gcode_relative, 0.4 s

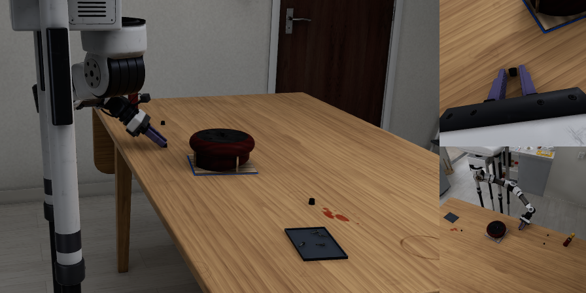R 485 565 780, 73 -26 -64, -34 -94 0, 24. Base. Camera 22 -1281 1347, 32 90 -29, 94 -33 3

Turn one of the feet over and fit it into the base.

G91 G1 X-1.1 Y0.1 Z-2.2 A-2.2 B-5.2 C0.1 S24.2
